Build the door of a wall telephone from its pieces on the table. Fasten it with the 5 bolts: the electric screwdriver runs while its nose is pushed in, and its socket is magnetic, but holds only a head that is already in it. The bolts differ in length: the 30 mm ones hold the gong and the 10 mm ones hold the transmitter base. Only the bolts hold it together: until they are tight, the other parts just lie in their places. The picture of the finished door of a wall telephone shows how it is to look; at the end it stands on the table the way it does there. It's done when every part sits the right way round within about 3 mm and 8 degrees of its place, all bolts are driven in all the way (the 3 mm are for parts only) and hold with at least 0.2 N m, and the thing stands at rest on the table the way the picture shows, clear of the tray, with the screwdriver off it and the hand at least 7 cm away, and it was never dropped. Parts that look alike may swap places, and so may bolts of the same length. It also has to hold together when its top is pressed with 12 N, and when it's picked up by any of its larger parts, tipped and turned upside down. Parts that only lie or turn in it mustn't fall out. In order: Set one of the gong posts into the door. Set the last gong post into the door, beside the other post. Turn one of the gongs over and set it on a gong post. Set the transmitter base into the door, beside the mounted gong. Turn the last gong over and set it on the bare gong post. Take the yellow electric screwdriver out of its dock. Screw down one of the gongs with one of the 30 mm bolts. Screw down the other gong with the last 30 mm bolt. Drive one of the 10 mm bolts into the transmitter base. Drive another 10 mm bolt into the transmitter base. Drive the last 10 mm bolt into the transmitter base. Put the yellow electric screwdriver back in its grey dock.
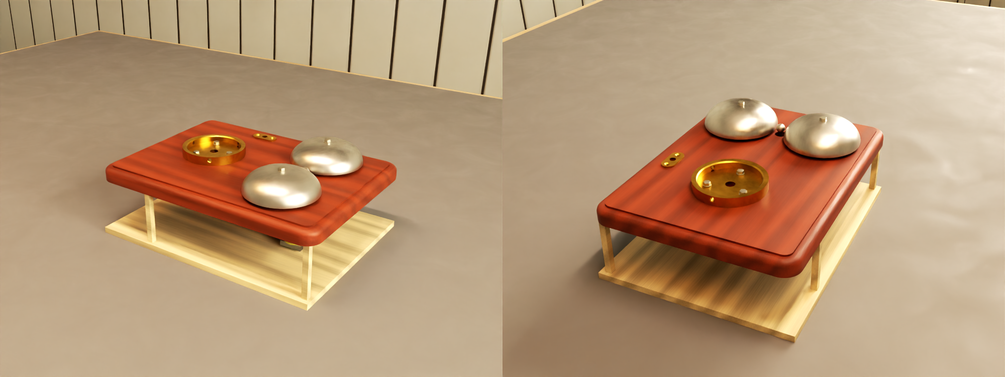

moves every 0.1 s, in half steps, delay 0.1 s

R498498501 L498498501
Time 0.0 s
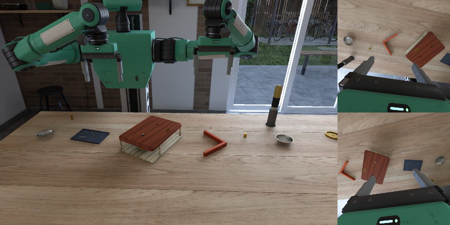C526 R441558437501600500400501505110e358539459 L540554444500600501400500504110e591539511

hold
hold
R499498504
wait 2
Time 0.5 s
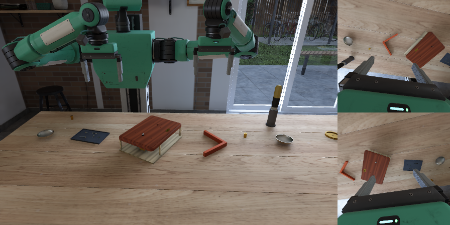C526 R441558437500600500400500505110e358539459 L540554444500600501400500504110e591539511

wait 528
R495498503 L497498503
R493498502 L494498505 B500502500
R491498501 L491496503 B500503500
R491498503 L489498501 B500504500
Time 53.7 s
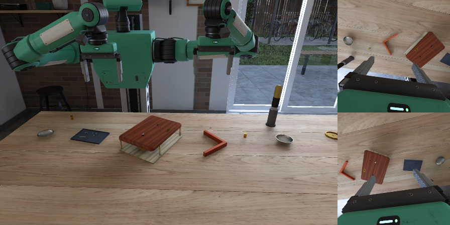C526 R441558437501600500400501505110e358539459 L540554444500600501400500504110e591539511

R487500502 L487498502 B500506500
R484500504 L484498504 B500507500
R484498504 L484498504 B500507500
R480498502 L480498502 B500508500
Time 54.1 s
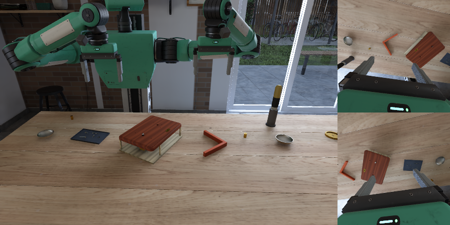C526 R441558437500600500400500505110e358539460 L540554444500600501400500504110e593539509

R476498503 L476496503 B500510500
R476498503 L476498503 B500511500
R476498503 L476498503 B500512500
R474498504 L474498503 B500512500
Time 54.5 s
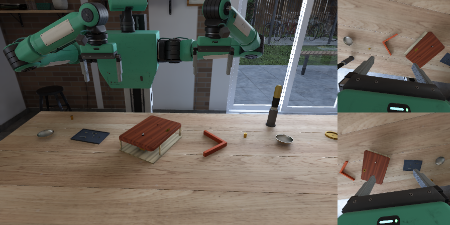C526 R441558437501600500400501505110e358540460 L539554444500600501400500504110e596538507

R472498504 L472498504 B500513500
R468498503 L470496503 B500514500
R470498503 L468496503 B500515500
R470498503 L468498503 B500515501
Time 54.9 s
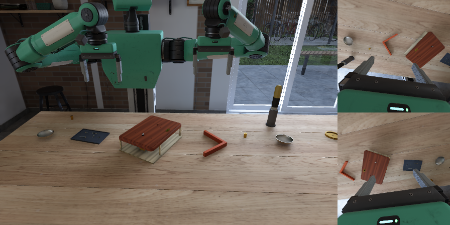C526 R441558437501600500400501505110e359541461 L539554444500600501400500504110e600537503

R468498503 L467498505 B500515501
R465498504 L465498504 B500516500
R463498503 L463498503 B500517500
R464500502 L465498504e485488481 B500517500
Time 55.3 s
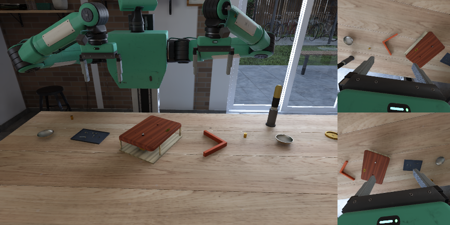C526 R441558437501600500400501504110e360541463 L539554444501600501400501504110e604536499

R465500504 L466498502 B500516500
R465498504 L463496503 B500516500
R463496503 L463496503 B500517500
R463498503 L465498504 B500517500
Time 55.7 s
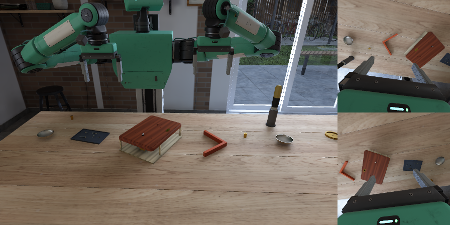C526 R441558437501600500400501504110e361543465 L539554444501600501400501504110e608534495

R467498505 L465500504 B500517500
R465498504 L465498504 B500516500
R466500502 L466498502 B500516500
R466500502e474498515 L466498502 B500515500
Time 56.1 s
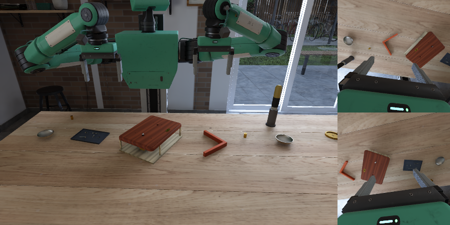C526 R441558437501600500400501504110e363544468 L539554444501600501400501504110e613533489

R470498503 L470498503e483492480 B500515500
R470496503 L472496504 B500514500
R472498504 L472498504 B500514500
R472502504 L472500504 B500513500
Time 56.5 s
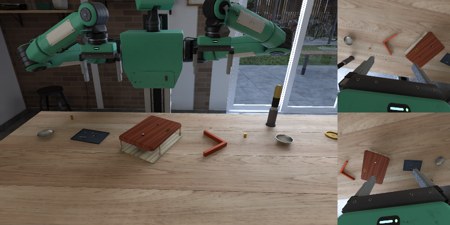C526 R441558437501600500400501504110e363542471 L539554444501600501400501504110e616531486

R474498503 L474498503 B500512500
R476498503 L476498503 B500511500
R478498504 L478498504 B500510500
R480498502 L480498502 B500509500
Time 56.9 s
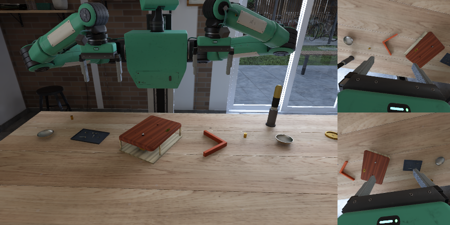C526 R441558437501600500400501504110e365543473 L539554444501600501400501504110e618530483

R482498503 L482498503 B500509501
R486500504 L484498504 B500508500
R489498503 L489498503 B500506500
R489498501 L489498503 B500505500
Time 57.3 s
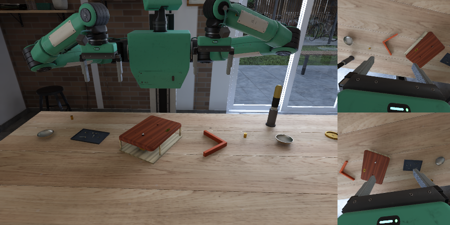C526 R441558437500600500400500504110e366544475 L540554444501600501400501504110e619530480

R489498501 L491498501 B500504500
L495498503
R497498503 L497498503
hold
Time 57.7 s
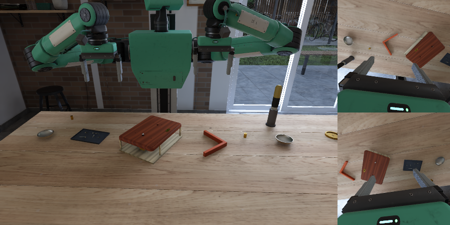C526 R441558437500600500400500504110e367544476 L540554444501600501400501504110e620529479

L498498501
hold
hold
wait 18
Re499494502
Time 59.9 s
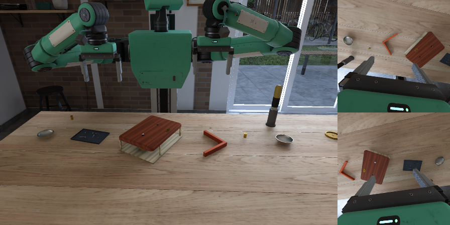C526 R441558437500600500400500504110e366544476 L539554444501600501400501504110e620529479

R499500502 L499500502
Le501494498
hold
Le504488499
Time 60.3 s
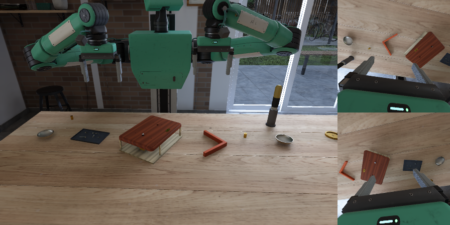C526 R441558437500600500400500504110e366542476 L539554444501600501400501504110e620529479

hold
Re496488501 Le504482499
Re495486503 Le506480500
Re495482503 Le506478500
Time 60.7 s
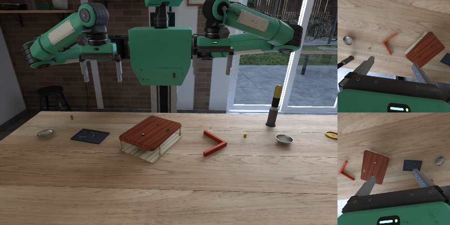C526 R441559437500600500400500504110e365540477 L539555444501600501400501504110e621526480

R499502504e495484503 Le504482499
Re495482503 L499500502e504480499
Re495480503 Le504478499
Re497480503 Le504476499
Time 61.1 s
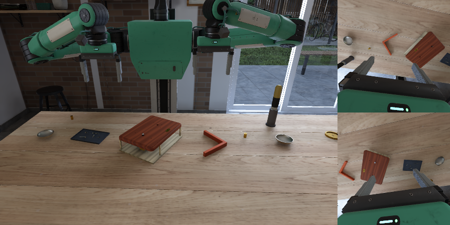C526 R440559437500600500400500504110e363536478 L539554444501600501400501504110e622521480

Re497480503 Le504478499
Re497478503 Le502478499
Re497480503 Le502478499
Re497480503 Le502478499
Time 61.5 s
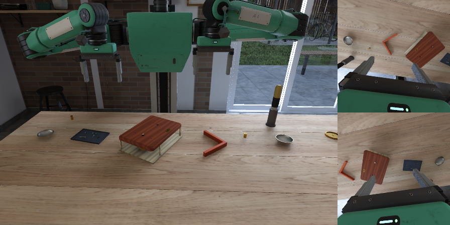C526 R441559437500600500400500504110e362531479 L539554444501600501400501504110e623516480

R501498502e499482504 Le502480499
Re499482502 Le501482498
Le500484500
Re499486502 L499496502
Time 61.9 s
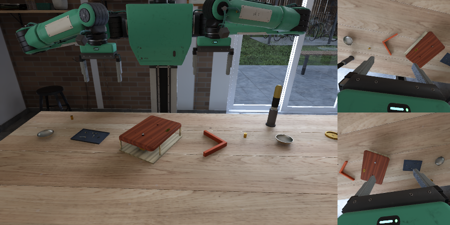C526 R441559437500600500400500504110e361526480 L539555444501600501400501504110e624511480

hold
R499494502e499486502
hold
hold
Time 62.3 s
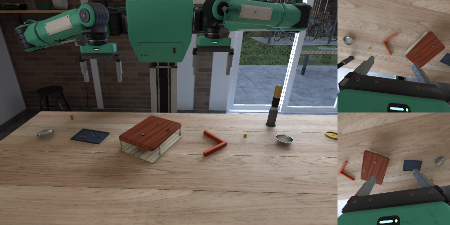C526 R441559437500600500400500504110e361524481 L539554444501600501400501504110e624508481

hold
hold
hold
hold
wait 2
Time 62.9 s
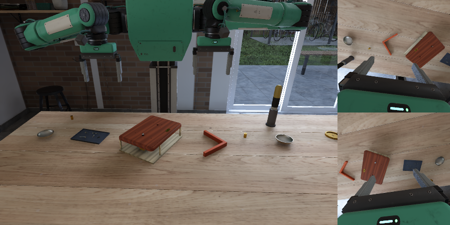C526 R441558437500600500400500504110e361523481 L539554444501600501400501504110e624507481

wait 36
R494502505500500500496 L503500505500500500496
R479512514500504500500 L510510507500504500500
R463524526500506500493 L522526511500508500492
R444538539500510500500 L533542516500510500500
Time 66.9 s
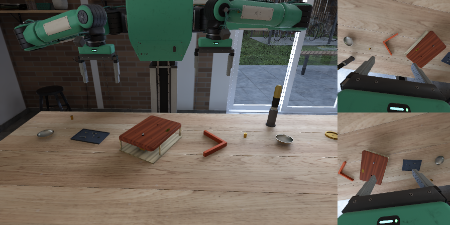C526 R438560439500600500400500506099e359524482 L541556445500600501400500506099e625508482

R431548548500512500493 L540552519500512500491
R426550551500512500500 L544556522500514500500
R424550550500512500493 L546558520498514499492
R426552551500514500500 L548560521498516499500
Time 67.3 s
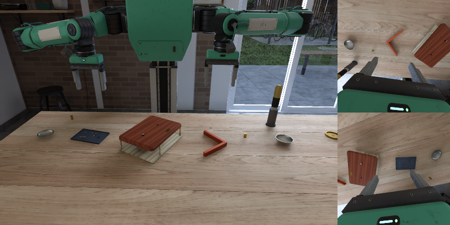C526 R423571449500600500401500515085e347527497 L550568449500600501401500516082e632513490

R428550551500514500493e453494586 L547560523500516500491
R426548551500512500500 L548558521500514500500
R424550550500512500493 L549560519500514500492
R422552549500514500500 L550560520500516500500
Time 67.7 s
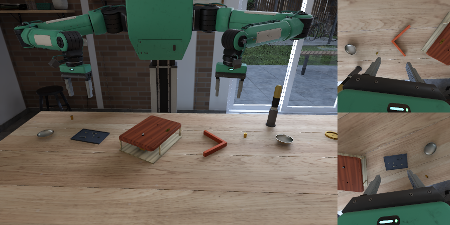C526 R406583460500600499403501525071e336526517 L561582453500600501404500527065e639517500

R422552549500514500492 L550560520500516500491
R425552553499512502500 L550560522500514500500
R430550558499512502493 L552560522498514499492
R436548564500514500500 L552560522498514499500
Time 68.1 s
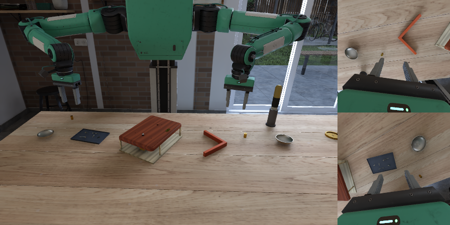C526 R389595471500600499406500534056e329522537 L572596457500600501408500538048e644520510

R441548570500514500493 L550560520500514500492
R449546578500512500500 L549560519500516500500
R454544582500512500492 L547560518500514500495
R459542586500514500500 L541560515500512500500
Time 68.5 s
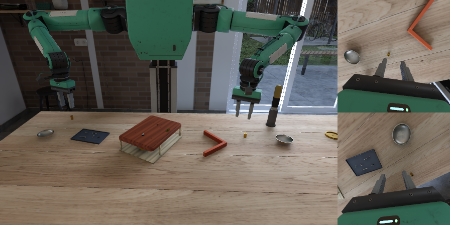C526 R377606487500600499410500543041e327514554 L583609461500600501413500549035e647521519

R465542588500514500494e505464554 L532558512498510499500
R468546584500512500500 L519548508e497506495
R472548571500512500500 L507534504
R480548544 L500514500
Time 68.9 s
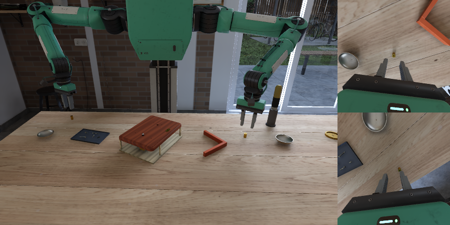C526 R369616505500600499415500552035e328505566 L589621463500600500416500554035e647523521

R492544520 L498504499
R498524508 L500498500
hold
hold
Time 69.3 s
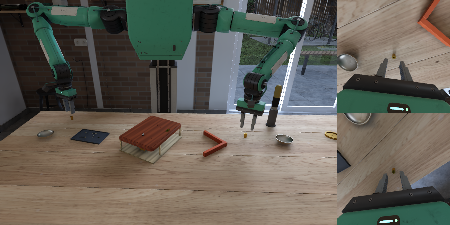C526 R368623509500600499416500554035e328505565 L588623463500600500415500553035e647523520

hold
R500500500
R500500500
hold
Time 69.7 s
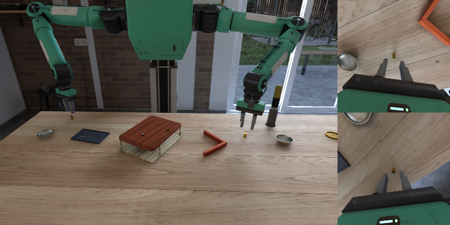C526 R368623509500600499416500554035e328505565 L589622463500600500415500553035e647523520

hold
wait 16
L500504500
L498516499
L496528499
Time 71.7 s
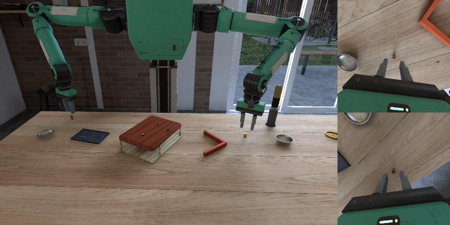C526 R368623509500600499416500554035e328505565 L588623463500600500415500553035e647523520

L497530497
L499526498
L499524502
L497520503
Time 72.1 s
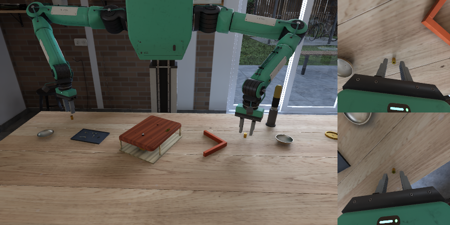C526 R368623509500600499416500554035e328505565 L588631462500600500416500553035e645527517

L499508502500500500500
hold
hold
L499498502500500500465
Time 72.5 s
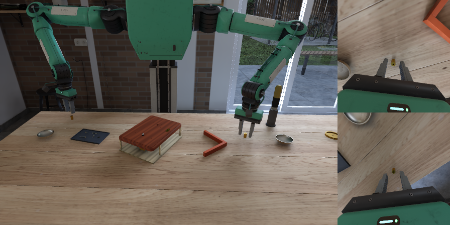C526 R368623509500600499416500554035e328505565 L588632463500600501416500554035e645527516

hold
hold
hold
hold
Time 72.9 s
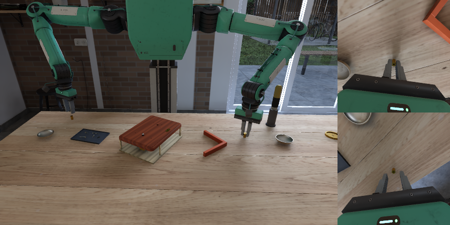C526 R368623509500600499416500554035e328505565 L588632463500600501416500554011e645527516

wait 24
L498482499
L494460498
L477440493500498500500
L454432486500494500500
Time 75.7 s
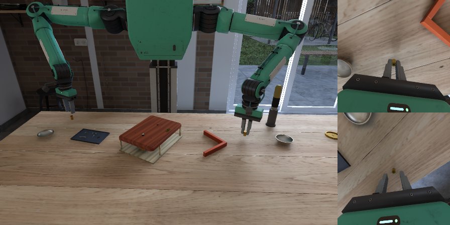C526 R368623509500600499416500554035e328505565 L587628462500600501416500553011e645526517

L431446479500490500500
L415466476500488500500e472510433
L410478474500486500500
L410478474500486500500
